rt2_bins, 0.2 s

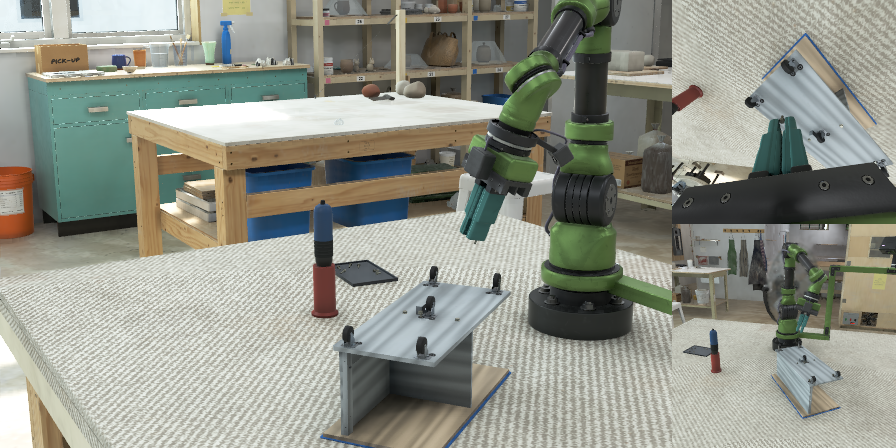R 298 102 223, 22 -26 -94, 1 96 -26, 6. Camera 1087 1149 540, -46 -85 -23, -88 48 -2

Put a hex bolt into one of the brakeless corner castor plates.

0 124 130 116 151 152 155 255
